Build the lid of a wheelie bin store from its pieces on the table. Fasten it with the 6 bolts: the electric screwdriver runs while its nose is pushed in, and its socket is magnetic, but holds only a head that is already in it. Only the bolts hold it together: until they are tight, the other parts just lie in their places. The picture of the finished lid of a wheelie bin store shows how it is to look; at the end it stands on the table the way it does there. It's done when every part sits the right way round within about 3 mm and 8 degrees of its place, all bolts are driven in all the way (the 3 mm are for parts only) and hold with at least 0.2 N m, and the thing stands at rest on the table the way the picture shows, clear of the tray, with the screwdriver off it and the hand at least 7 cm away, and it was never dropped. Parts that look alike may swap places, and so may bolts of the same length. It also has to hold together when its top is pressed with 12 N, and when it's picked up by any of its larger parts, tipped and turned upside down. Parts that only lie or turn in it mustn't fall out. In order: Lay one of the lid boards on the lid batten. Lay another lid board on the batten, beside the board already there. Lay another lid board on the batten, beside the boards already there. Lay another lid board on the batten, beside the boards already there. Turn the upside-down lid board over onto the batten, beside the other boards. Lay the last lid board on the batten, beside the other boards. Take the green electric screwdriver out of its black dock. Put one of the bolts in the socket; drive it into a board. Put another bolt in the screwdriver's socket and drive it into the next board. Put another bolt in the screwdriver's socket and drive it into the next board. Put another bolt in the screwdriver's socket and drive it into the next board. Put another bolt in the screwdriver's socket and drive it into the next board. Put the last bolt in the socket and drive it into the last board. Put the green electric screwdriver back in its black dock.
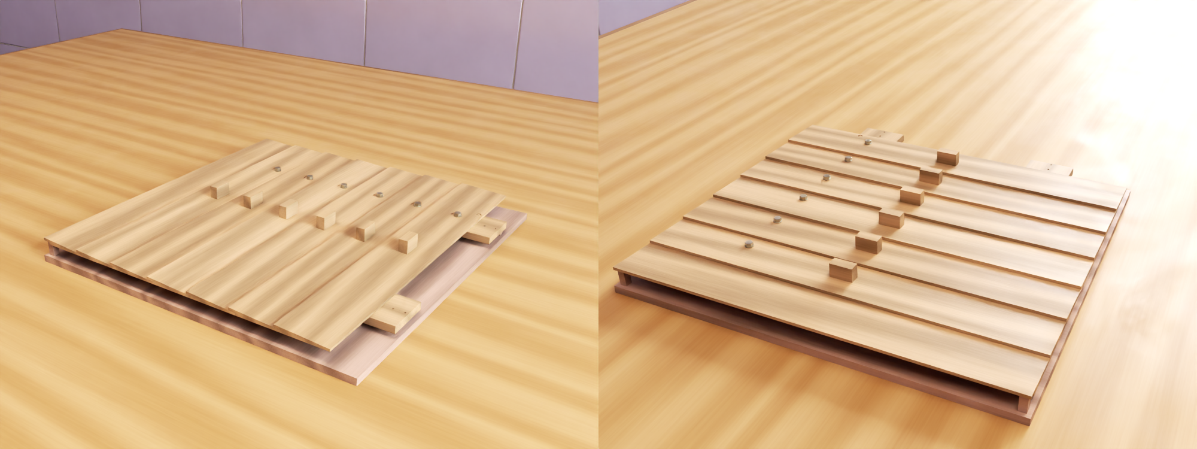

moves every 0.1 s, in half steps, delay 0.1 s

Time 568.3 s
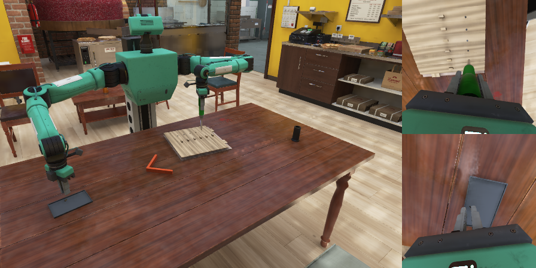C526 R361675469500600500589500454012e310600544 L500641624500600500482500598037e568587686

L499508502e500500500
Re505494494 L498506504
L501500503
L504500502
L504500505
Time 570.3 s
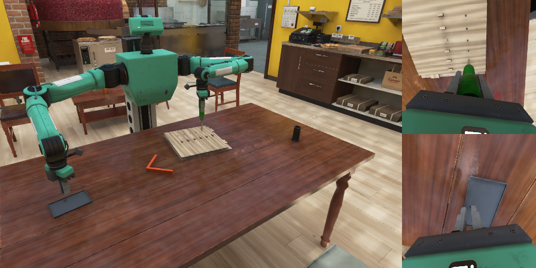C526 R361675469500600500589500454012e310599544 L500644624500600501482499598037e568587686

L501498503
hold
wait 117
R500498500500496500500 L499498502
R499502497500490500500 L499502502
R499506493500478500500 L501506503
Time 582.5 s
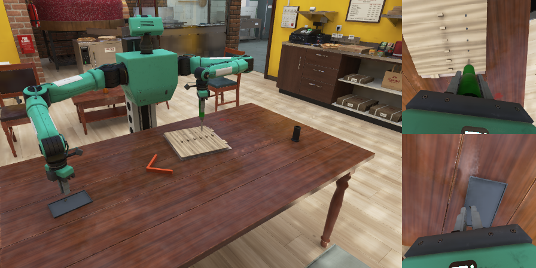C526 R361675469500600500589500455012e310599544 L500644624500600501482500598037e568587686

R499508488500462500500 L501506503
R499512488500456500500 L503508504
R499516488499458502500 L501510503
R498518490499468502500
R500518496500482500500 L501508503
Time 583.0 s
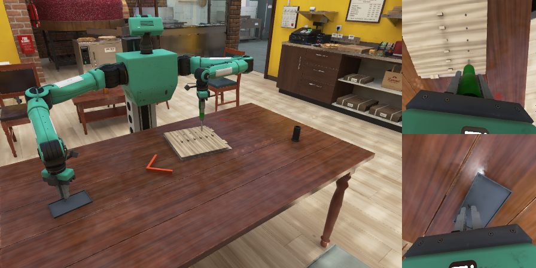C526 R361679465500600501599500486012e314601542 L500645624500600500482500598037e568588686

R500518500500492500500
R502514501
R502508501
R501504503 L499508502
hold
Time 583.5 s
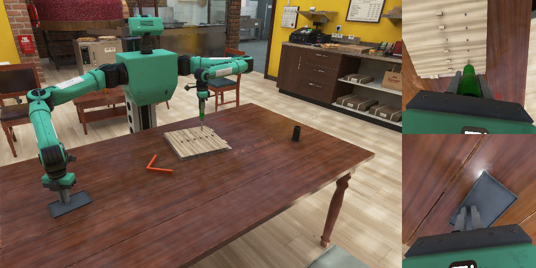C526 R361683465500600501600500492012e315602541 L500645624500600501482499598037e568588686

hold
R501502503500500500488
L499510502
hold
hold
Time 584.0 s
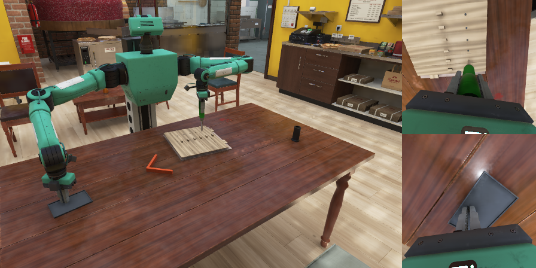C526 R361683465500600500600500492006e315602541 L500645624501600501482499598037e568588686

hold
hold
hold
hold
R499500502
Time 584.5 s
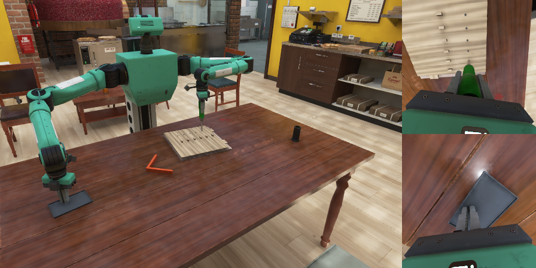C526 R361683465500600500600500492006e315602541 L500645624500600501482499598037e568588686

R500494500
R502488496
R505486491
R504488488
R502496492 L501508503
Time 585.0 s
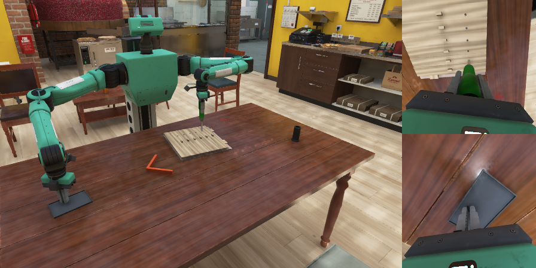C526 R361681463500600500600500492006e316602540 L500646624500600501482499598037e568588686

R502502496
R502506501
R502506501
R502506501
hold
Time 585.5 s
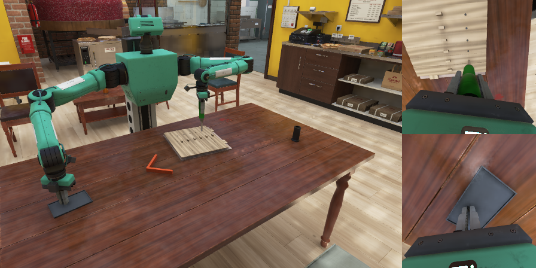C526 R362683462500600500600500492006e317602540 L500646624500600501482499598037e568588686

R501502503
R501502503500500500514
R501502503500500500506 L499508502
R504502502
hold
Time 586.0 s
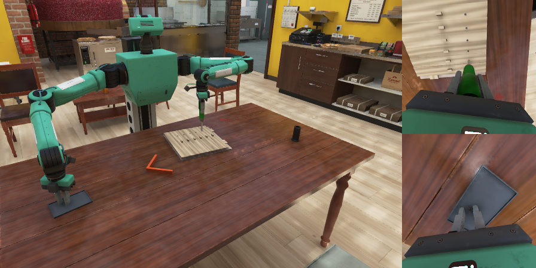C526 R362683462500600500600500492012e317602540 L499646624501600501482500598037e568588686

hold
hold
hold
hold
hold
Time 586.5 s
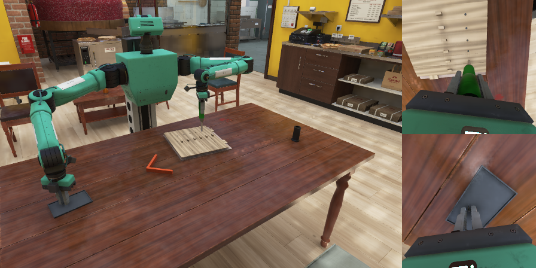C526 R362683462500600500600500492012e317602540 L500646624500600501482500598037e568589686

hold
R502498501
R502490501
R503482504
R500474509
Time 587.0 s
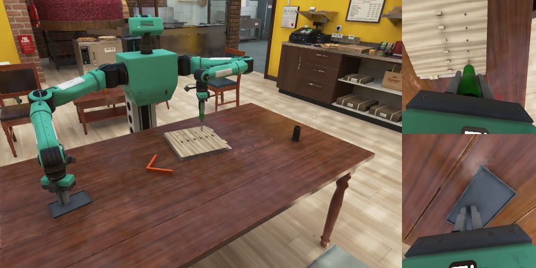C526 R362682462500600500600500492012e317602540 L500646624500600501481499598037e568589686

R500472513
R502474517
R502478517
R502484514
R503490508
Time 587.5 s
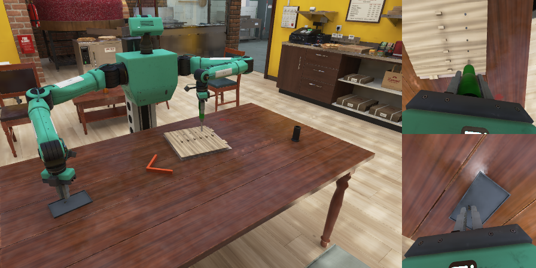C526 R362676465500600500600500492012e313600542 L500646624500600501482499598037e568589686

hold
R501496503
hold
hold
hold
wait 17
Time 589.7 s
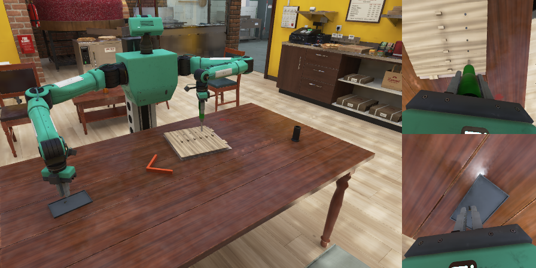C526 R362676466500600500600500492012e313600542 L500646624501600501482499598037e568589686

hold
hold
hold
hold
hold
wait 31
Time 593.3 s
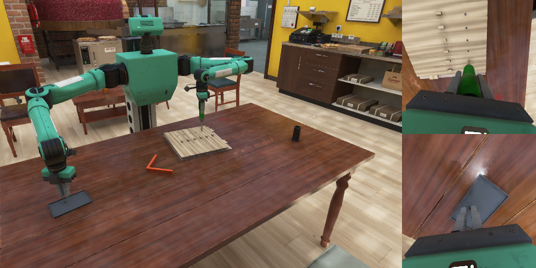C526 R362676466500600500600500492012e313600542 L500646624501600501482499598037e568589686

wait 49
R501498503500500500503
R501504503
R501512503500498500494
R501522503
R500526504500498500500
R501524503
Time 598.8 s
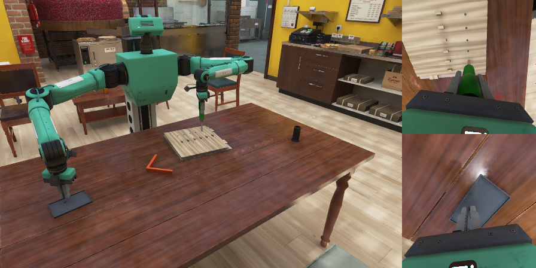C526 R362679466500600501600500493008e314601542 L500646624501600501482499598037e568589686

R501518503498498499500
R502510501
R501506503
hold
hold
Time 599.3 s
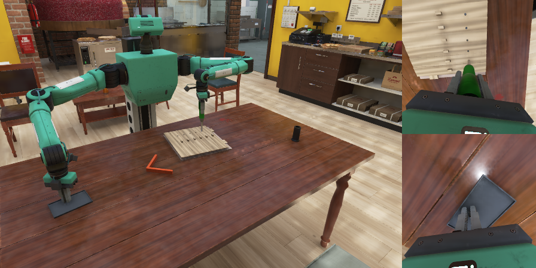C526 R362683466500600500600500494008e314602542 L500646624501600500482500598037e568589686

R501502503502500501492
hold
R504502502500500500500
hold
hold
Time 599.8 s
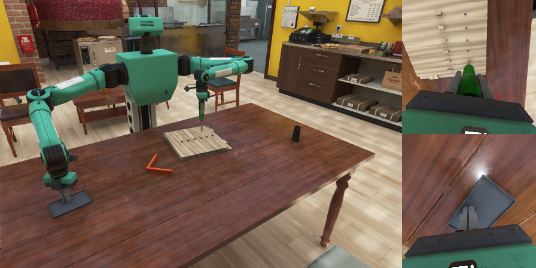C526 R362683466500600500600500494002e314602542 L500646624500600501482499598037e568589686

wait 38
R501500503 L500502500
R503494504 L500498500
R505484507 L499496502497498501500
R510472515500498500500 L501496503497494501500
R520466526500490500500 L501494503497492501500
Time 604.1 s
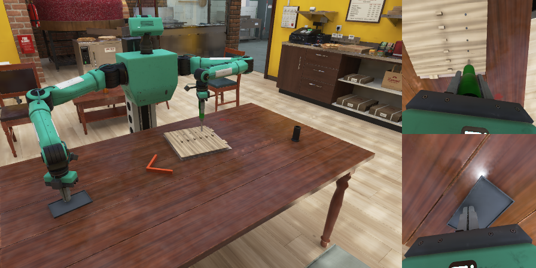C526 R363680467500600500600500494002e313601542 L500645624500600501480499598037e568588686

R531468536500482500500 L499488502
R541474546500468500500e493486505 L498474499
R549482557500452500500 L495460497
R553490562500438500500 L489460492
R555496563500428500500 L482466482
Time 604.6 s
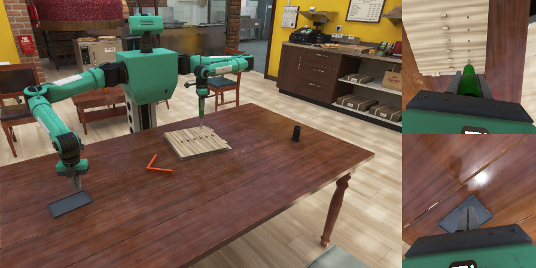C526 R374675480500600500596500529002e310599544 L498639623500600500478500598037e568584685

R554496560501424498500 L470474466498500504500
R554496560503422495500 L454482453495500506500
R555498558507422488500 L442488442491502509500
R553498557514424478500 L437492435488502510500
R552500556518426466500 L433498429486500513500
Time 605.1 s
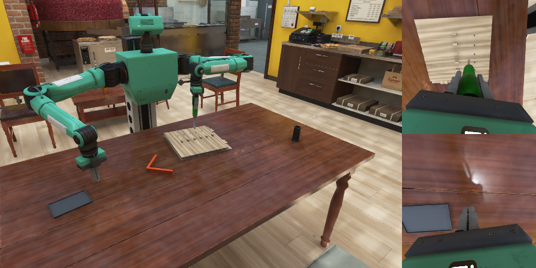C526 R388675495507600506554491583002e310600545 L487635610495600495478504598037e564583668

R553498555521428457500e501504498 L432502423485500515500e473514431
R551496554520432449500 L431500421484502518500
R553492555517434446500 L431496421481502519500
R551494558512438443500 L434494423479502518500
R551494558508442441500 L435498425482500518500e472522447
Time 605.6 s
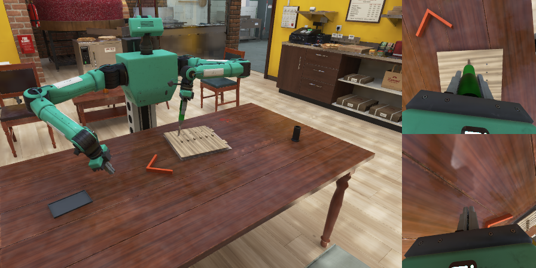C526 R401674509536587535487468594002e309602545 L469636588480596481478515596037e557588651

R551492558505448439500e507524499 L434498427482500518500
R552490559501452437500 L436498428482502518500
R551494558499458441500 L438500429482502518500e468530454
R549488553498466447500 L436496428482500518500
R541490546498474456500e514522496 L437498431483500516500
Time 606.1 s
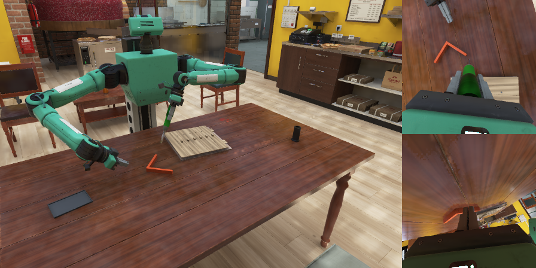C526 R413673524556561556438486578002e311609545 L453636569466588467476526594037e549595638

R533490540498482465500 L440496430484502514500
R523494530499488477500 L448498436487500511500
R514498521498494486500 L453498444488500510500
R509496509 L461496454491500509500
L468494465493500505500
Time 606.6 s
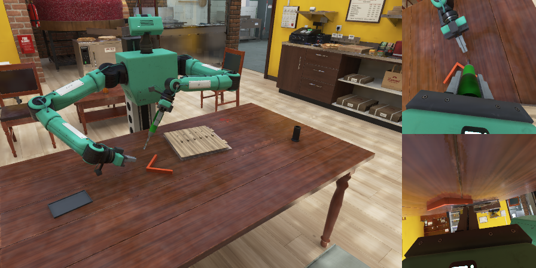C526 R419672530562550561430500571002e312612545 L439636552458581458474533591037e539600627

R503496504500498500500 L476494476495500504500
L485494485496500503500
L494496495
hold
L501496503
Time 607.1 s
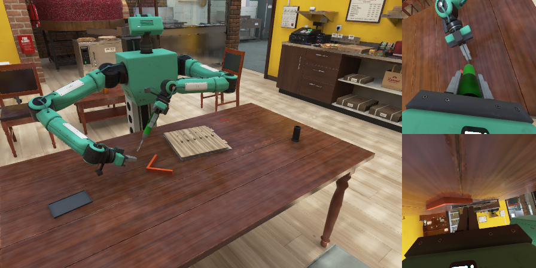C526 R419672530561550562429500571002e312612545 L436636548457579457473535590037e536601624

L501496503
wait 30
L501500503
L500512500
L497522496
L494522495
